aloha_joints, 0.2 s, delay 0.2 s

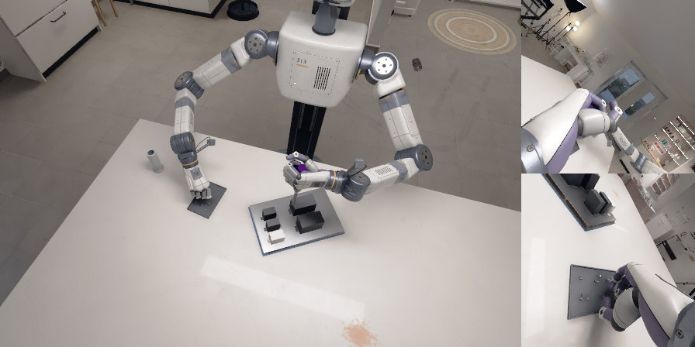R joints 28 53 -33 97 71 -59 -31, 553 -293 784, 8 -6 -100, 64 77 0, 5, tips 18 32 106, 18 62 108, 6 43 74, -10 40 66, -21 39 59. L joints 47 37 -45 99 140 -39 16, 514 5 1095, -49 -87 9, -87 48 -11, 0, tips 44 -65 100, 20 -39 76, 5 -39 75, -10 -37 74, -26 -39 72. Torso joints 646. Base. Camera 1045 81 1784, -54 -16 -83, -30 95 2
[0.818, 0.653, -0.794, 1.727, 2.435, -0.684, 0.275, 0.00, 0.044, -0.065, 0.100, 0.020, -0.039, 0.076, 0.005, -0.039, 0.075, -0.010, -0.037, 0.074, -0.026, -0.039, 0.072, 0.488, 0.924, -0.573, 1.689, 1.233, -1.026, -0.535, 0.05, 0.018, 0.032, 0.106, 0.018, 0.062, 0.108, 0.006, 0.043, 0.074, -0.010, 0.040, 0.066, -0.021, 0.039, 0.059, 0.646, 0.000, 0.000, 0.000]

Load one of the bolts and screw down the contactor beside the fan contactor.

[0.899, 0.505, -0.855, 1.597, 2.367, -0.660, 0.288, 0.00, 0.034, -0.066, 0.101, 0.022, -0.042, 0.053, 0.007, -0.041, 0.052, -0.009, -0.042, 0.046, -0.024, -0.040, 0.045, 0.465, 0.907, -0.583, 1.661, 1.214, -0.990, -0.549, 0.06, 0.018, 0.032, 0.106, 0.018, 0.062, 0.108, 0.006, 0.043, 0.074, -0.010, 0.040, 0.067, -0.021, 0.039, 0.059, 0.646, 0.000, 0.000, 0.000]
